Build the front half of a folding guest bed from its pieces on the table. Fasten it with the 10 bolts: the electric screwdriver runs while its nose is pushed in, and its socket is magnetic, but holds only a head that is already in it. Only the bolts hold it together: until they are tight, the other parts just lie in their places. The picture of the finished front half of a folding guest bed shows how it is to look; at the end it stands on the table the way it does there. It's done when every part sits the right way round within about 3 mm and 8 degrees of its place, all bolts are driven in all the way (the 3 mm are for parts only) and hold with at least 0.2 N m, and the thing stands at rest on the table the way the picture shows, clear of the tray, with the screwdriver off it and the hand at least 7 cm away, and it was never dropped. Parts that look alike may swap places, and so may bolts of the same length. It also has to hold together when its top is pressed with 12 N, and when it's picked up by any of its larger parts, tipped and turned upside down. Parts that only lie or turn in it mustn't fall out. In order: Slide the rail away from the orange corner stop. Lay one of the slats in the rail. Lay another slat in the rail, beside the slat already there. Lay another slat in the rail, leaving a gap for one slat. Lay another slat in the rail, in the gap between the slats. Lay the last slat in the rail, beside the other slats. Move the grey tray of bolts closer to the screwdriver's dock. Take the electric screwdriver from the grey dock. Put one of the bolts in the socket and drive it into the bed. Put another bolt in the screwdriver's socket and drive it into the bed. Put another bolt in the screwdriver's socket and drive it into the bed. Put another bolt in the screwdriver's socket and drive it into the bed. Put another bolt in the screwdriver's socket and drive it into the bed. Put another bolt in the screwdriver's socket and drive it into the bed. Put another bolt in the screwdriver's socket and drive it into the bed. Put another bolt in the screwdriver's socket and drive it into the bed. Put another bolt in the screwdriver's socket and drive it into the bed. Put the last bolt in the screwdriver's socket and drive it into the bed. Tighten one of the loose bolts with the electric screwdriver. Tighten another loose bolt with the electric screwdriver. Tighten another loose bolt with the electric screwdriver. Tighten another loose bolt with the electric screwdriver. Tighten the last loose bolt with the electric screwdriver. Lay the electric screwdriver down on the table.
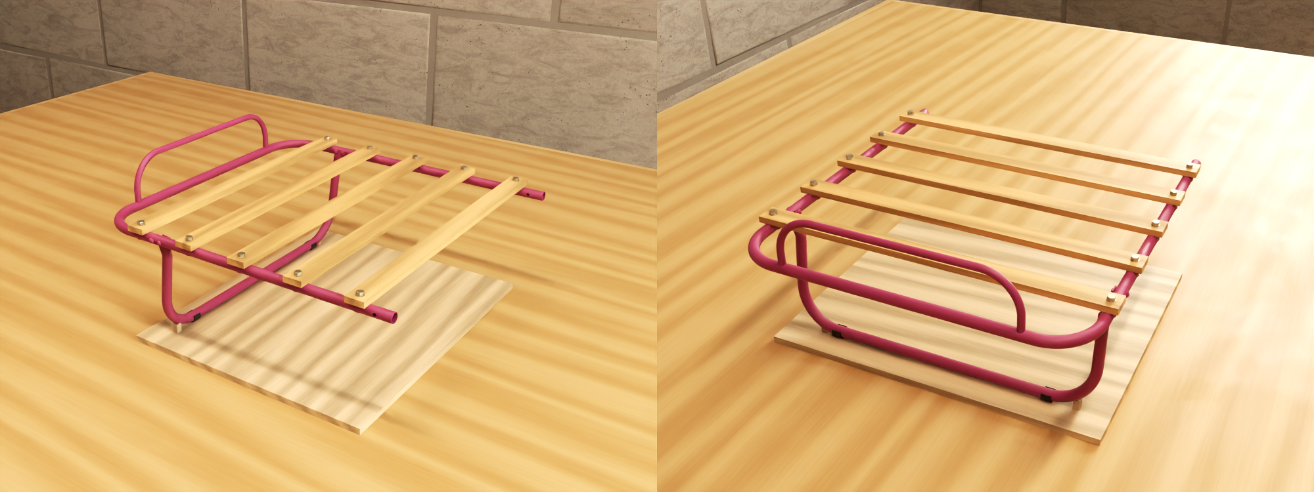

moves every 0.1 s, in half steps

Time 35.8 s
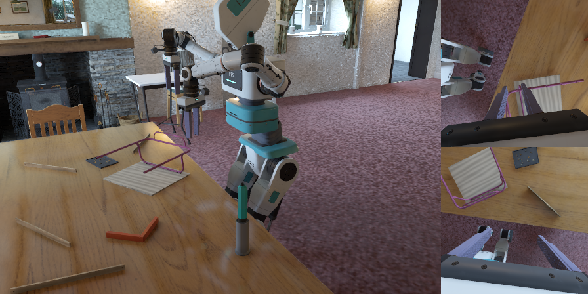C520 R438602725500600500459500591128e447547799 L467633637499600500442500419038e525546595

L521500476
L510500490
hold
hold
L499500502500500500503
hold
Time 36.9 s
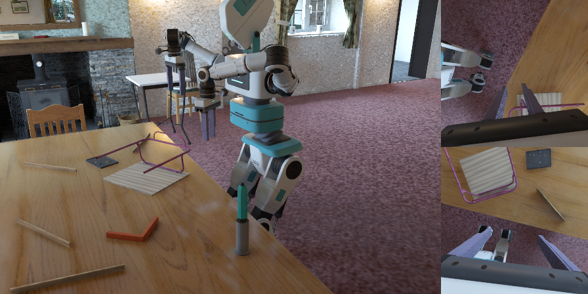C520 R445602715500600500447500585128e446546789 L488633630500600500453500412041e551547594

R506500463499490502500 L533500476500490500505e541502489 B456498561
R508498467499492502500 L532500481500490500500 B452497568
R507498476500494500500 L527498489500492500500 B449496572
R505500482500494500500 L519498493 B448496574
R505500489 L512498496498498499500 B448496573
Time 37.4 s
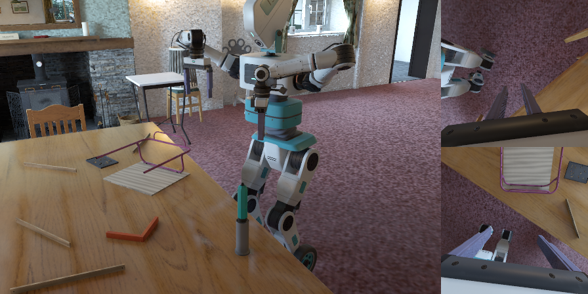C520 R475602695500600501422500563128e455544767 L543633630499600500485500401036e615549614

B450497571
R498500503 L496500502 B454497567
R492500509498502499500 L487500501500502500500 B459497560
R484500516498506499500 L479502503501504498500 B464498550
R483502522500508500500 L471500504501506498500 B472499539
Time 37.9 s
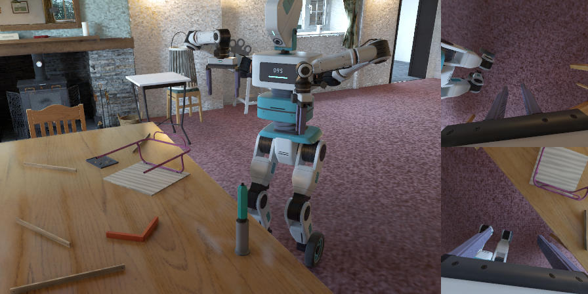C520 R502602693500600500410500543128e465544759 L583633645500600500508500400036e657548647

R480502525500508500500 L464500502500508500500 B480500528
R476502528500510500500 L461502500500510500500 B489500516
R475500529500510500500 L458502501500510500500 B499500506
R479500524500508500500 L464500502500510500500 B507500506
R488502511 L481502499 B514500512
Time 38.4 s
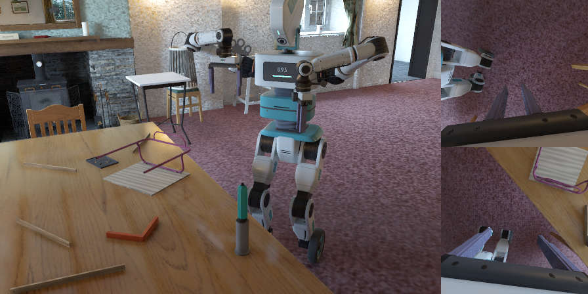C520 R502602699500600499411500545128e464547763 L583633650500600500506500400036e656547652

R502502497 L504500498500498500500 B522500520
R510500485502496501500 L517500497500494500500 B529501528
R512500479503494499500 L521502497502494501500 B536502535
R513500480501494498500e511490483 L523502499502494501500 B542502541
R513502485500494500500 L522500500500494500500e518496510 B548502546
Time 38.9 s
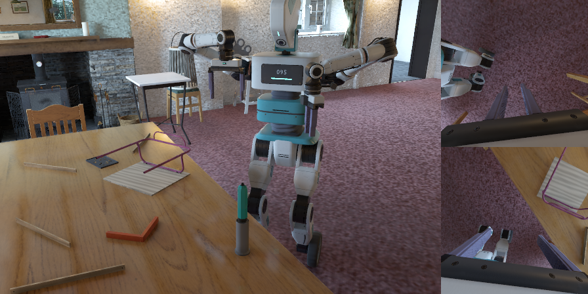C520 R505602671500600500405500532128e458545730 L592633634499600500521500402036e664548646

R509500487500494500500 L518500502 B553502551
R509500487500494500500 L513500502500496500500 B558503555
R511502488 L513502502501494498500 B562503559
R512502489500496500500 L515502503 B565504562
R510500492 L512500503500498500500 B568504564
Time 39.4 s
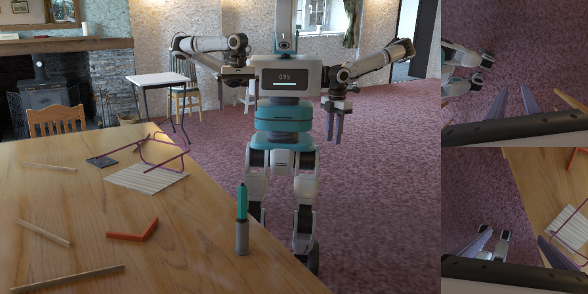C520 R516602621500600500400500506128e458544668 L610633608500600500545500411036e678547637

R508500496500498500500 L509500504500498500500 B569504566
R507500497 L506500502500498500500 B570504567
R504500498 L504500501500498500500 B569505566
B568505565
B566504564
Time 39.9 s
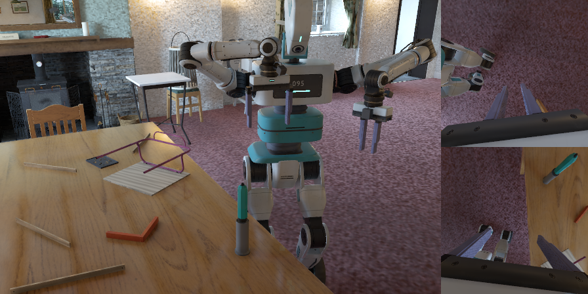C520 R541602570500600500402500479128e473544601 L635633583500600500568500426036e693548628

R496498502 L497500501500502500500 B564503561
R492498504 L492500497 B560503557
R491500503498502499500 L492500494500502500500 B556503553
R491500503498504499500 L493500493500504500500 B551502549
R489500505500504500500 L491500492500504500500 B545502544
